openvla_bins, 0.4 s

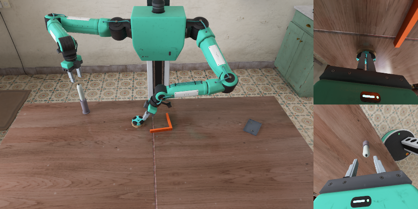R -459 -153 1288, 0 75 66, 43 -59 68, 48. L -71 77 1360, -46 68 57, -4 63 -78, 6. Base. Camera 989, 0 -76 -65

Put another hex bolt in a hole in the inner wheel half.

128 128 128 128 128 128 112 128 130 129 128 128 128 0 128 128 128
